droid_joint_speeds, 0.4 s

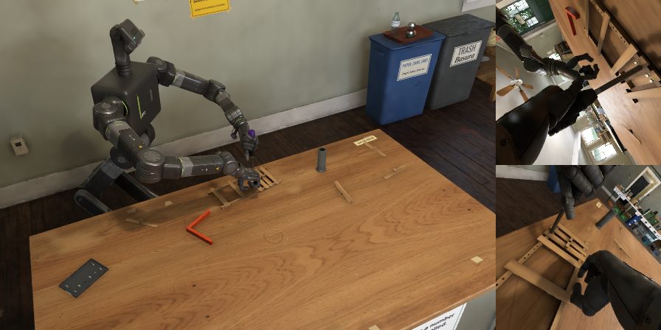R joints 80 38 -97 80 86 -37 -7, 570 -134 801, -1 0 -100, 66 75 0, 3, tips 17 34 106, 18 61 108, 6 43 74, -10 40 66, -21 39 60. L joints 55 33 -66 98 -146 21 123, 597 8 921, 95 -16 -27, 18 98 4, 0, tips 64 -97 79, 21 -32 79, 5 -28 67, -11 -27 63, -29 -45 74. Torso joints 273. Base. Camera 990 -1518 2001, -23 77 -59, 97 26 -5

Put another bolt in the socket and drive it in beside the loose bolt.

[0.00, 0.00, 0.00, 0.00, 0.01, 0.00, -0.01, 0.97, 0.000, 0.000, 0.000, 0.000, 0.000, 0.000, 0.000, 0.000, 0.000, 0.000, 0.000, 0.000, 0.000, 0.000, 0.000, -0.04, -0.04, 0.05, -0.06, 0.08, -0.02, -0.13, 1.00, 0.000, 0.000, 0.000, 0.001, 0.001, -0.003, 0.001, 0.000, -0.002, 0.000, 0.000, 0.000, 0.000, 0.000, 0.000, -0.002, 0.000, 0.000, 0.000]
